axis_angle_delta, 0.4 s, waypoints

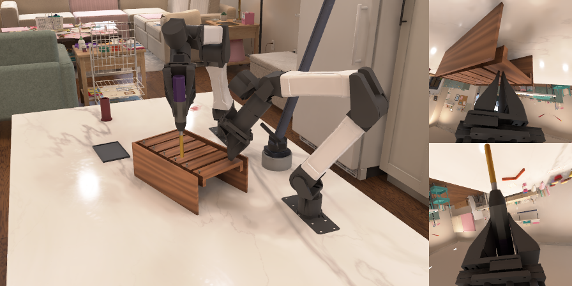R 372 143 1043, 29 82 -50, -94 34 1, 30. L 219 131 885, 55 -28 -79, 45 89 0, 5. Camera 699 1231 1443, -33 -86 -40, -93 36 0

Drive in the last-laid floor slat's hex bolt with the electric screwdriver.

right position: -4.1 3.1 -0.6; rotation: 0.12 -0.06 0.99 5.4; gripper: 2.0
left position: 0.0 0.0 0.0; rotation: 0.33 0.94 -0.09 0.1
